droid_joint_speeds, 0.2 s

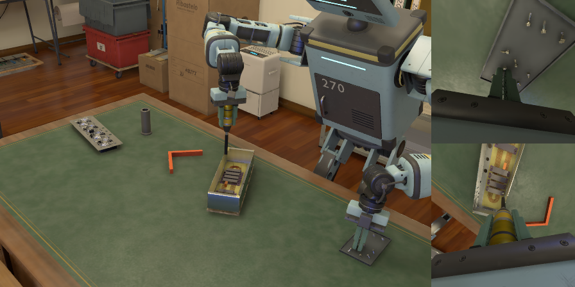R joints 128 41 -104 102 -81 83 -4, 504 -205 215, 0 -1 -100, 89 -46 0, 33. L joints 73 57 -66 102 57 -74 62, 510 334 17, 22 1 -97, -31 95 -6, 4. Torso joints 426. Base. Camera 1550 775 918, -62 -62 -48, -71 70 2

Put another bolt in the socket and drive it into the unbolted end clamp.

[0.00, 0.00, 0.00, -0.01, 0.00, 0.00, -0.01, 1.00, 0.16, -0.21, 0.01, -0.42, 0.45, -0.35, -0.33, 0.94, 0.000, 0.000, 0.000, 0.00]
